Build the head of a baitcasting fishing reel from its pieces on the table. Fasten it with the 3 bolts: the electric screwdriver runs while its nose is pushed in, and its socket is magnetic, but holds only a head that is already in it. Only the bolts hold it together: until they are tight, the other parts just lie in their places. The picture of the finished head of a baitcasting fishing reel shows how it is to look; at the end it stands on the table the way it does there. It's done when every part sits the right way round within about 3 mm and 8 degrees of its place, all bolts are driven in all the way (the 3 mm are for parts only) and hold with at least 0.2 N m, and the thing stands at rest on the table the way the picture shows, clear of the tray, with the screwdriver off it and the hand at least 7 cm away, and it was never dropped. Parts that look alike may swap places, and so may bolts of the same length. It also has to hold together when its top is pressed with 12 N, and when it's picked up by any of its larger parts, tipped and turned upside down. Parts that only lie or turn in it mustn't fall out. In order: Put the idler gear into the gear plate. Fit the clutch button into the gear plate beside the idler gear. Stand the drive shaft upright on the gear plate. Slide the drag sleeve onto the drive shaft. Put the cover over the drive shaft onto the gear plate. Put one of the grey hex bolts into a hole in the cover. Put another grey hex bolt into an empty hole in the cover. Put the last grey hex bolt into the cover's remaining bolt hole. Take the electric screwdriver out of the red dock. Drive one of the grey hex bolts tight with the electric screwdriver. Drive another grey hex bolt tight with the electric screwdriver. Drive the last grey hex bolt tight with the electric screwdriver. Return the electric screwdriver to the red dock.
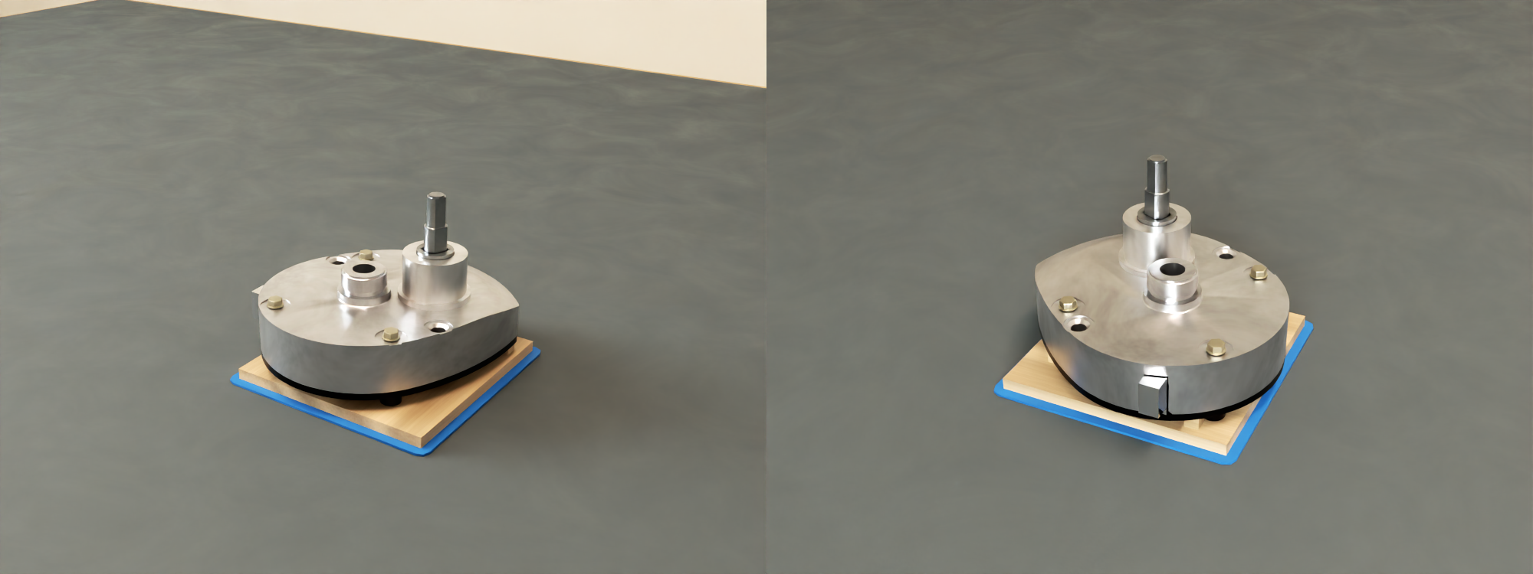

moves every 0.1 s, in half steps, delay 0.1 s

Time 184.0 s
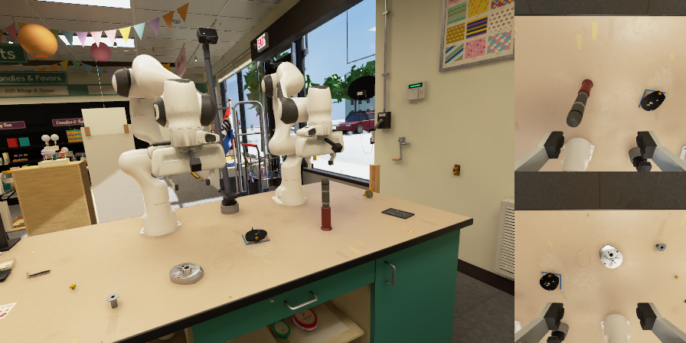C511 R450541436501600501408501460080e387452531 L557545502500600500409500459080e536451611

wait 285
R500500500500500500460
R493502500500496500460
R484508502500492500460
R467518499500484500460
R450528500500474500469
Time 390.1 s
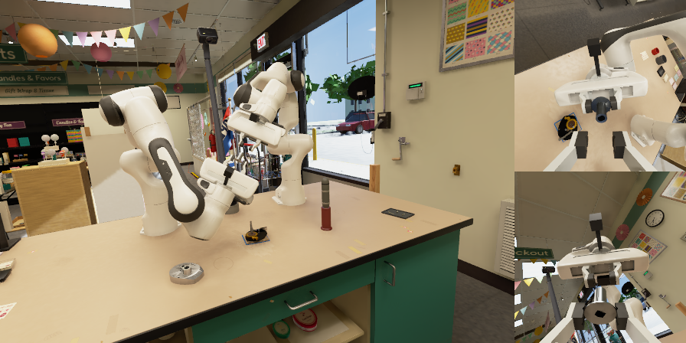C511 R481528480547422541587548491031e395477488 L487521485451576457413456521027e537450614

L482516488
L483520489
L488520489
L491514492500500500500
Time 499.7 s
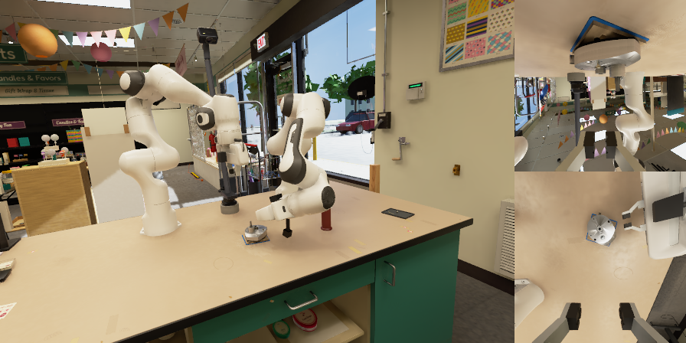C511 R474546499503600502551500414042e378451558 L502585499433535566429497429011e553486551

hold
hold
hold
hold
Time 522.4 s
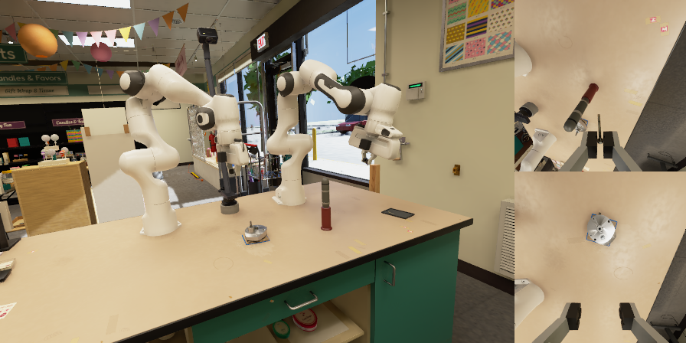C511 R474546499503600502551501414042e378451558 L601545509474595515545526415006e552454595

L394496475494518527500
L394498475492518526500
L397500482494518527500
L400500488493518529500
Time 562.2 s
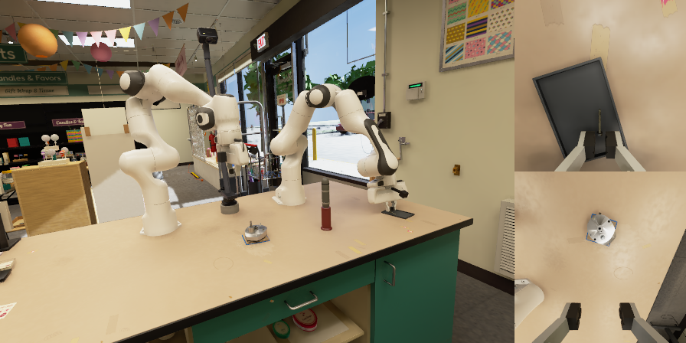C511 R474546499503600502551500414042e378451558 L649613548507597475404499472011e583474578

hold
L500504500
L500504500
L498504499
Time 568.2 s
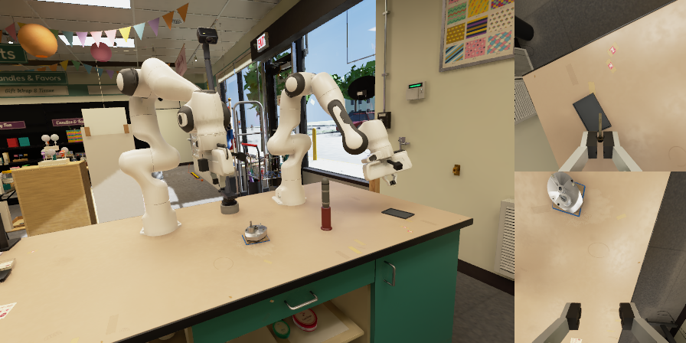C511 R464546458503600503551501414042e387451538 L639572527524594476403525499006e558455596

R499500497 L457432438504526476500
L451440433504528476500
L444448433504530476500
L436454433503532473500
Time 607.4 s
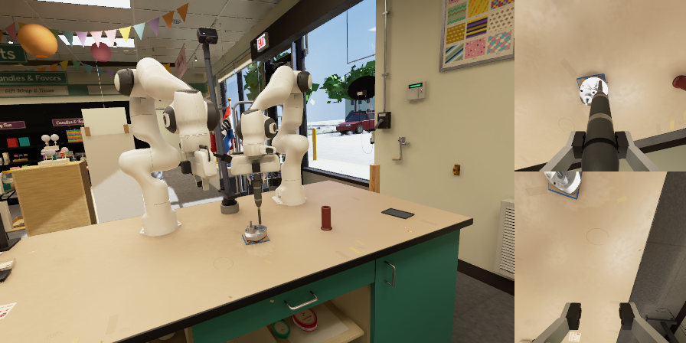C511 R453546453503600502551500414042e384451540 L494561517501600500600499507032e545451606

L500510500
L501510503
L501512503
hold
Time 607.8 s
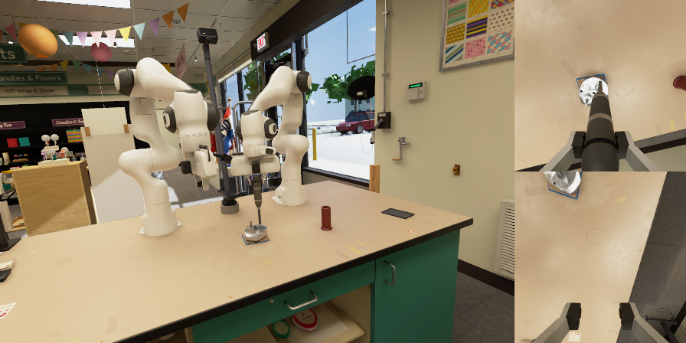C511 R453546453503600502551500414042e384451540 L494562517501600500600499507032e545451606

hold
hold
hold
hold
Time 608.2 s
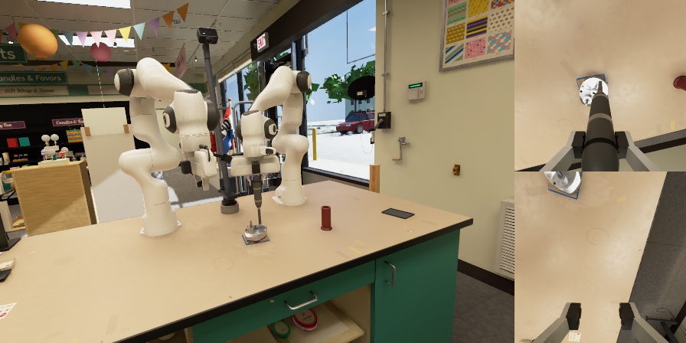C511 R453546453503600502551500414042e384451540 L494562517501600500600499507032e545451606

hold
hold
hold
hold
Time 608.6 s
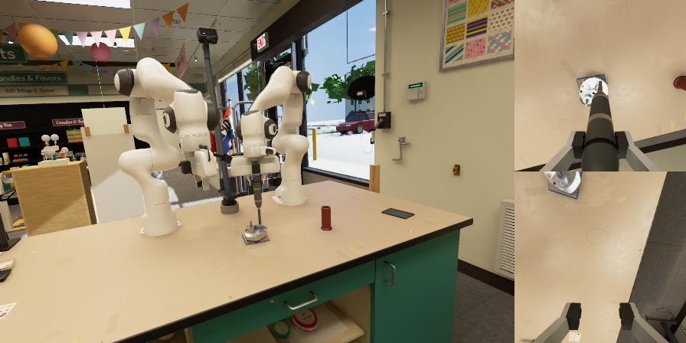C511 R453546453503600502551500414042e384451540 L494562517501600500600499507032e545451606

hold
hold
hold
hold
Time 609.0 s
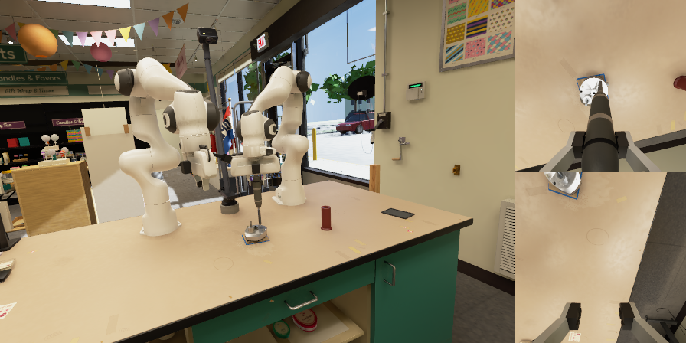C511 R453546453503600502551500414042e384451540 L494562517501600500600499507032e545451606

hold
hold
hold
L502508501
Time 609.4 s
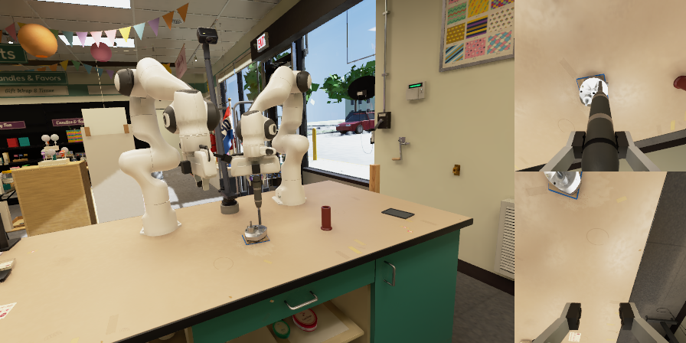C511 R453546453503600502551500414042e384451540 L494562517501600500600499507032e545451606

hold
hold
hold
hold
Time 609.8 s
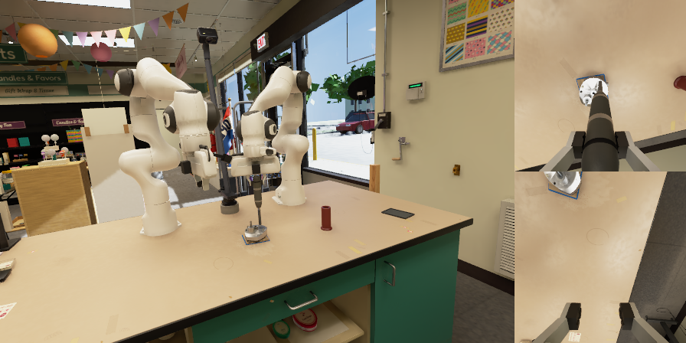C511 R453546453503600502551500414042e384451540 L494562517501600500600499507032e545451606

hold
hold
hold
hold
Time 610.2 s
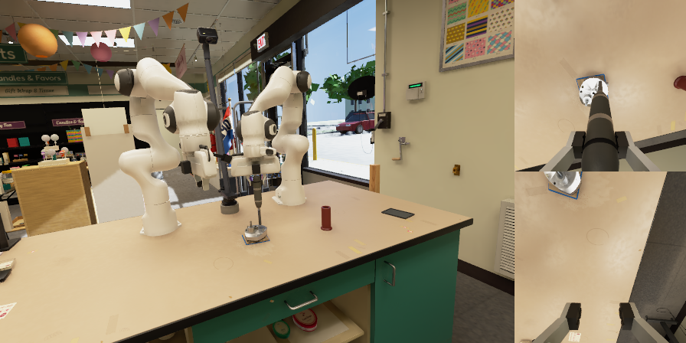C511 R453546453503600502551500414042e384451540 L494562517501600500600499507032e545451606

L502508501
hold
hold
L499508502
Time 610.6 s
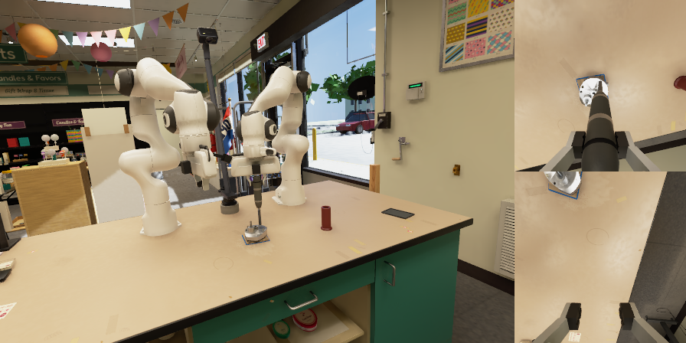C511 R453546453503600502551500414042e384451540 L494562517501600500600499507032e545451606

hold
hold
L502508501
hold
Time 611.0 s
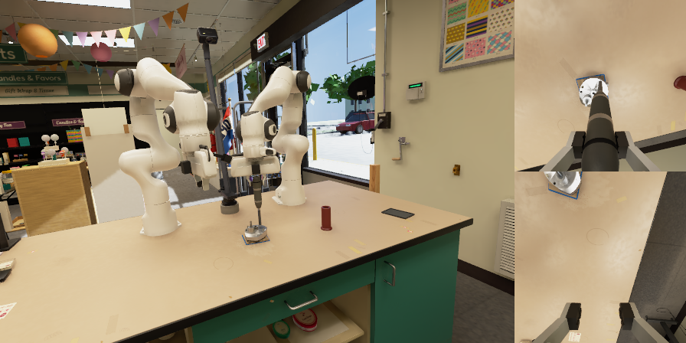C511 R453546453503600502551500414042e384451540 L494562517501600500600499507032e544451606

hold
hold
L502508501
hold
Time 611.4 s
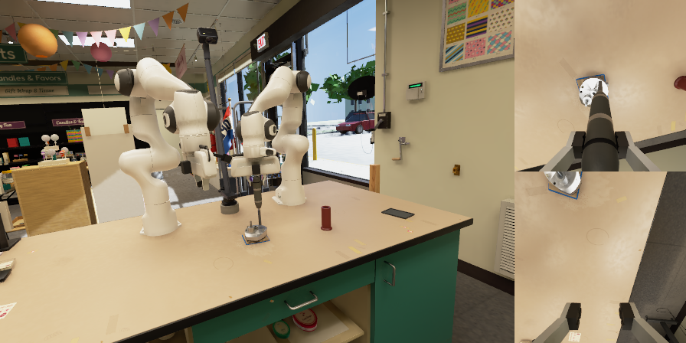C511 R453546453503600502551500414042e384451540 L494563517501600500600499507032e544451606

hold
L501508503
L501510503
hold
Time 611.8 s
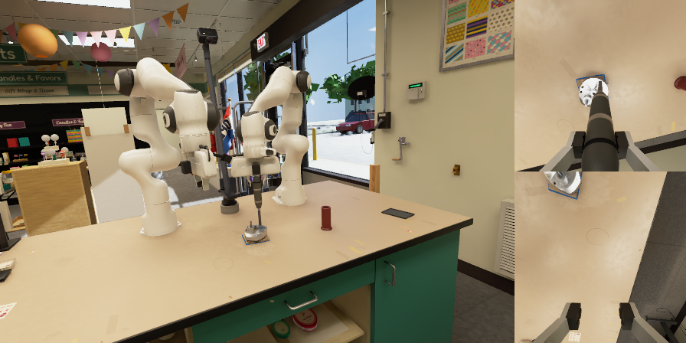C511 R453546453503600502551500414042e384451540 L494563517501600500600499507032e544451606

hold
hold
hold
L502510501
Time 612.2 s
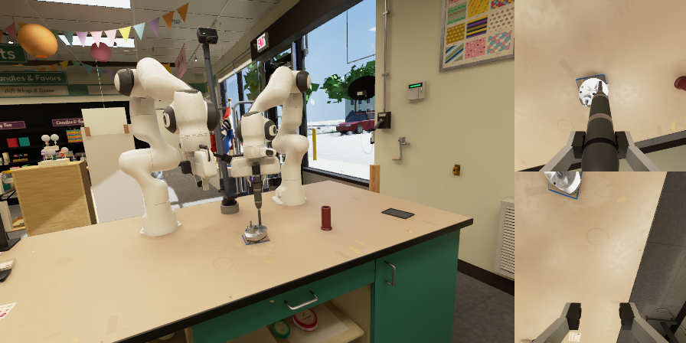C511 R453546453503600502551500414042e384451540 L494563517501600500600499507032e544451606

hold
hold
hold
hold
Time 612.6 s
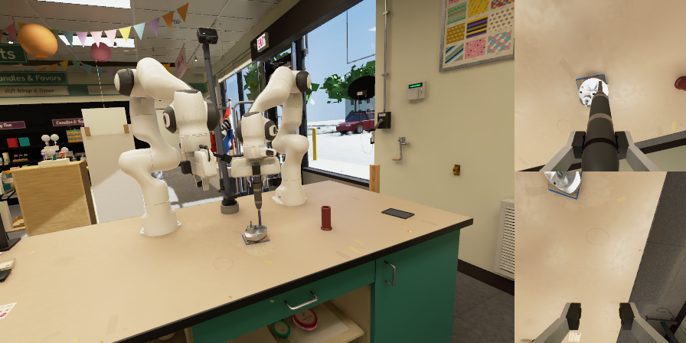C511 R453546453503600502551500414042e384451540 L494563517501600500600499507032e544451606

hold
hold
hold
L501510503
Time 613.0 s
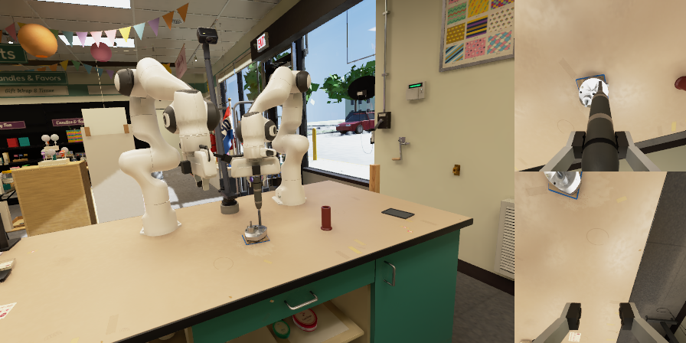C511 R453546453503600502551500414042e384451540 L494563517501600500600499507032e544451606

hold
hold
L502508501
hold
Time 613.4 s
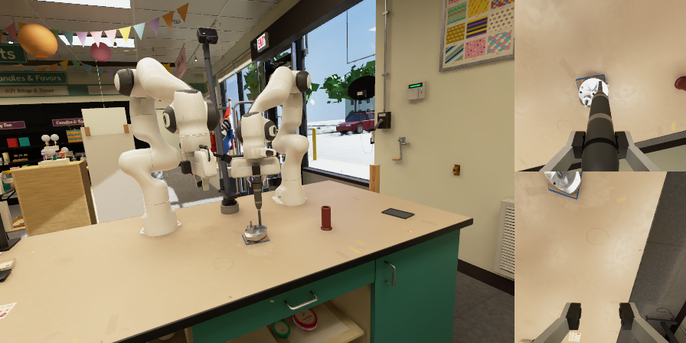C511 R453546453503600502551500414042e384451540 L494563517501600500600499507032e544451606

hold
hold
hold
hold
hold
